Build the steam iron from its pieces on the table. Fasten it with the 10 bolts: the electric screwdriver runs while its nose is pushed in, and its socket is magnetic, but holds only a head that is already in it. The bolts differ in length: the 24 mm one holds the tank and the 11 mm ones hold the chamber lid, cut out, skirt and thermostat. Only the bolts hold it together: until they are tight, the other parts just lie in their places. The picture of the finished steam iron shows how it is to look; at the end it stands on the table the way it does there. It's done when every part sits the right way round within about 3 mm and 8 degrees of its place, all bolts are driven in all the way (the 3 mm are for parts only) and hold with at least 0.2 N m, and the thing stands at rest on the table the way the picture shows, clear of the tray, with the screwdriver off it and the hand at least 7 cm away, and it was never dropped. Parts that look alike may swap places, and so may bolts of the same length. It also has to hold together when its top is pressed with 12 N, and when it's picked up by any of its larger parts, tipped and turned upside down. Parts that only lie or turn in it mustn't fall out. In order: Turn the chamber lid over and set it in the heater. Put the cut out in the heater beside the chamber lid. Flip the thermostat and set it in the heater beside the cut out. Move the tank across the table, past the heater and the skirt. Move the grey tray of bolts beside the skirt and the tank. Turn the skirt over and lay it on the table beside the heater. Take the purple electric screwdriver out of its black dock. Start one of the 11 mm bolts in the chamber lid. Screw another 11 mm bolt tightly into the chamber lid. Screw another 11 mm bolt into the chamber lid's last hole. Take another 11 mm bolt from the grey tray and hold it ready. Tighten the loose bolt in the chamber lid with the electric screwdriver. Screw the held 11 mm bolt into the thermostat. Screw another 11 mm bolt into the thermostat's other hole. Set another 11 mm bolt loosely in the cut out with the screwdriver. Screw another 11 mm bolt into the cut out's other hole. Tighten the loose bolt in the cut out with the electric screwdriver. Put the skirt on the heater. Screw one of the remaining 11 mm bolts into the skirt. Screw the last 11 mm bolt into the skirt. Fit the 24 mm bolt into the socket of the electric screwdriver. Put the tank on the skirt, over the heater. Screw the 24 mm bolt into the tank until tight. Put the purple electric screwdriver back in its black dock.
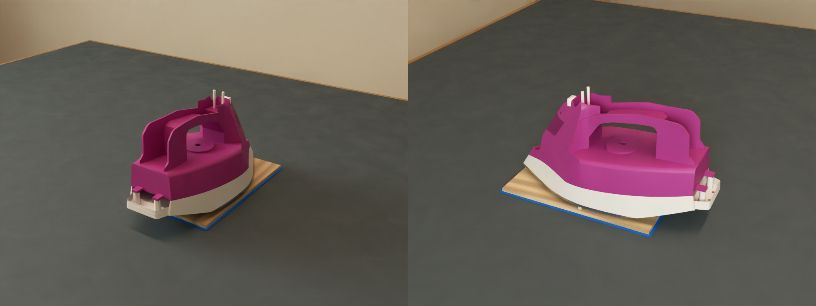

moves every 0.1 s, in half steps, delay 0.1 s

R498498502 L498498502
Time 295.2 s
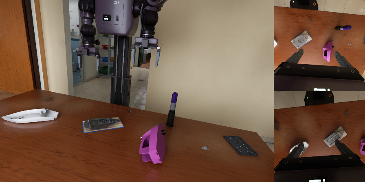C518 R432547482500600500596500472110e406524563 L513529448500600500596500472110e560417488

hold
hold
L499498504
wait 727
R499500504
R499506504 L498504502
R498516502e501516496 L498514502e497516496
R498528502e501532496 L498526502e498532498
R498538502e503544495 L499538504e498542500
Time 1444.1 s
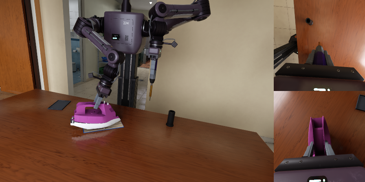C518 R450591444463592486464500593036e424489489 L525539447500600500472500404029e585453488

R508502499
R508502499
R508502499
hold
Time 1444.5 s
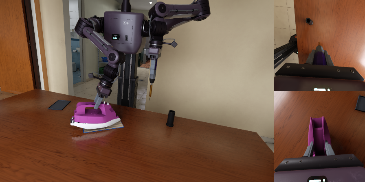C518 R450591444463592487464498593036e425489489 L525539447500600500472500404029e584453488

R504502501
R501502504
R499504506
R499502508
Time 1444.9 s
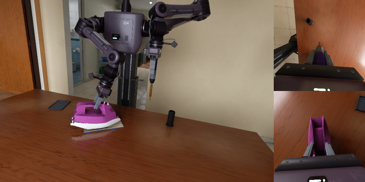C518 R450591444463592487464498593036e425489489 L525539447500600500472500404029e584453488

R499502510
R499502510
R499502510
hold
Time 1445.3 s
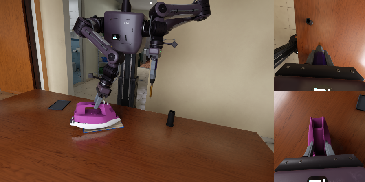C518 R450591444464592486464500593036e423489489 L525539447500600500472500404029e584453488

R505502505
R506502503
R506502503
hold
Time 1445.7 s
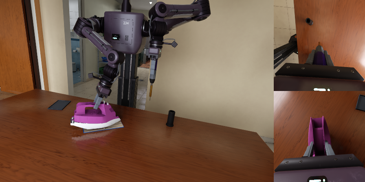C518 R450591444463592486464499593036e424489489 L525539447500600500472500404029e584453488

hold
hold
hold
hold
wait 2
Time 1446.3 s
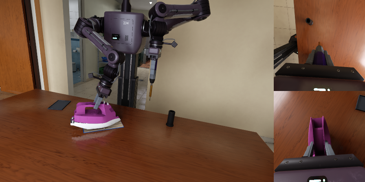C518 R450591444463592487464499593036e424489489 L525539447500600500472500404029e584453488

hold
hold
R505502505498500500500
hold
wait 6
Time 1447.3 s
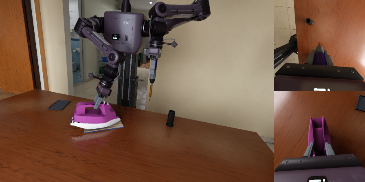C518 R450591444463592486464499593036e424489489 L525539447500600500472500404029e584453488

R504504501500500502500
R504504497503500504500
R502504500503500506500
R500504502
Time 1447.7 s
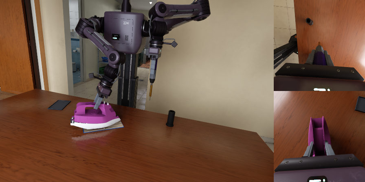C518 R450591444461591487464498593036e426489489 L525539448500600500472500404029e584453488

R499504506
R497504508
R497504510
R498504512
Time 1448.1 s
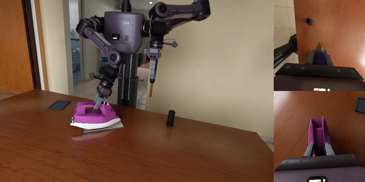C518 R450591444461591487464497593036e427489489 L525539447500600500472500404029e584453487

R499504510
R501504508
R503506504
R504506501
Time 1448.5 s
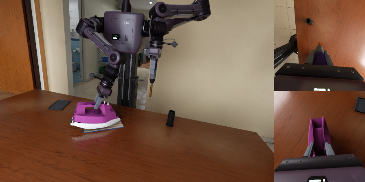C518 R450591444460591487464497593036e427489489 L525539447500600500472500404029e584453488

R506504499
R506506497
R506506497
R506506497
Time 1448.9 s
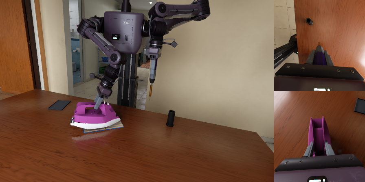C518 R450591443460591488464496593036e428490489 L525539448500600500472500404029e584453487

R504506497
R500506500
R496506503
R497506506
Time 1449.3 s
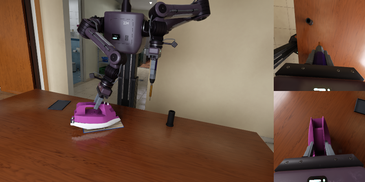C518 R450591443460591488463496593036e429490489 L525539447500600500472500404029e584453487

R497504508
R497504508
R497504510
R497504510
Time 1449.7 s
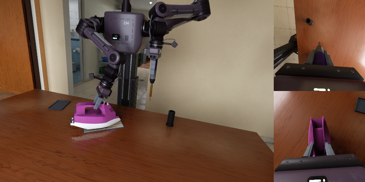C518 R450591443461591488464497593036e427490489 L525539447500600500472500404029e584453487

R499504508498500502500
R505502507496500503500
R507502505496500503500
hold
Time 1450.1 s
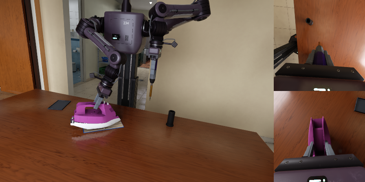C518 R450591444459590486464498593036e427490489 L525539447500600500472500404029e584453487

hold
hold
hold
hold
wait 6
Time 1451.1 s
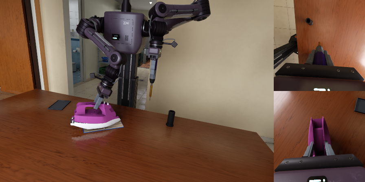C518 R450591444459590486464498593036e427490489 L525539447500600500472500404029e584453488

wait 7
R505504505498500500500
R505502505494500503500
R505500505493500505500
R505500505495500505500
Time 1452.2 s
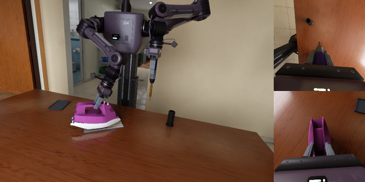C518 R450591444458589484464500593036e428490489 L525539447500600500472500404029e584453488

R503500510
hold
R502500512
R502500512
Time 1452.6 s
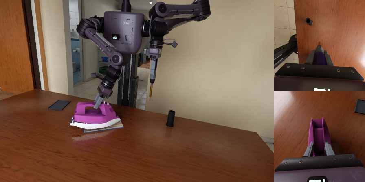C518 R450591444457588482464501593036e428490489 L525539447500600500472500404029e584453488

R502500512
R505500509
R507500507
R509500505
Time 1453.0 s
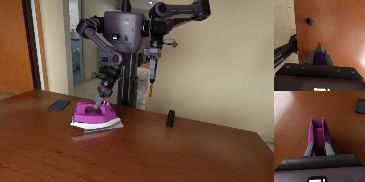C518 R450591444457588482464501593036e427490489 L525539447500600500472500404029e585453488

R508502503
R510502501
hold
R510502501
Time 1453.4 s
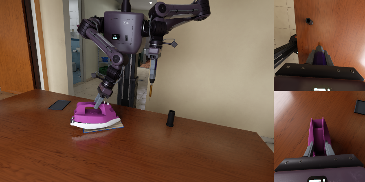C518 R450591444456588483464499593036e429490489 L525539447500600500472500404029e584453488

hold
R506502503
R503502504
R501502508
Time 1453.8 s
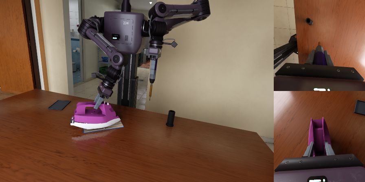C518 R450591444456588483463499593036e430490489 L525539447500600500472500404029e584453488

R499502510
R499502510
R500502512
hold
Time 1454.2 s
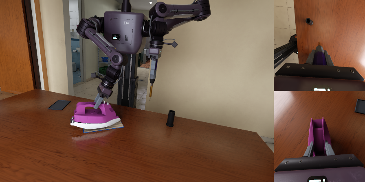C518 R450591444457589482464501593036e428490489 L525539447500600500472500404029e584453488

hold
R503502506504500501500
R506502501506500501500
R506502501
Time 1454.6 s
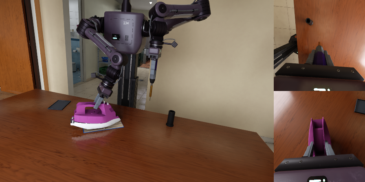C518 R450591444457589484464500593036e428490489 L525539447500600500472500404029e584453488

hold
hold
hold
hold
hold
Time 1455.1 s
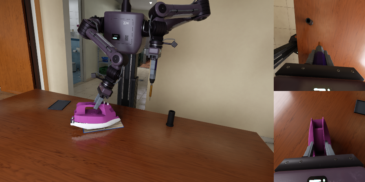C518 R450591444456589484464499593036e429490489 L525539447500600500472500404029e584453488

hold
hold
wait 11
R503502504498500500500
R501502504494500503500
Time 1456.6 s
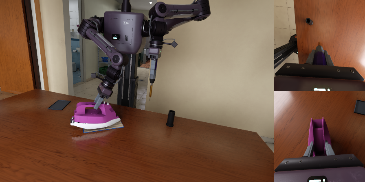C518 R450591444456588484464499593036e429490489 L525539447500600500472500404029e584453488

R499502506
R497502508
R497502510
R497500510
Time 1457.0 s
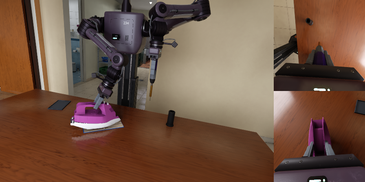C518 R450591444456588482464501593036e429490489 L525539447500600500472500404029e584453488

R497500510
R499500510
R501502508
R503502506
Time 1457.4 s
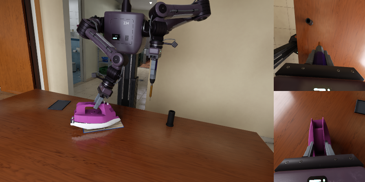C518 R450591444456588482464501593036e428490489 L525539447500600500472500404029e584453488

R504502503
R504502501
R504500499
R504500499498500500500
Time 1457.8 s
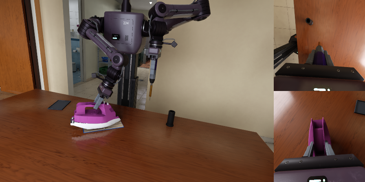C518 R450591444455588483464500593036e429491489 L525539447500600500472500404029e584453488

R504500499
R504500497
R502502500
R498502502
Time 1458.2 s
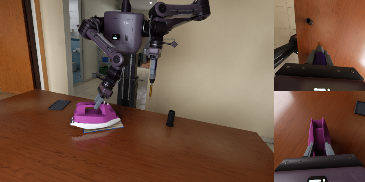C518 R450591444455588483463499593036e430491489 L525539447500600500472500404029e584453488

R497502506
R495502509
R495500511
hold
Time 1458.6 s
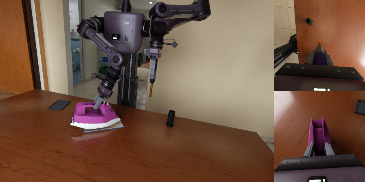C518 R450591444456588482464501593036e428490489 L525539447500600500472500404029e584453488

R495502511
hold
R501502506501500504500
R506500501503500506500
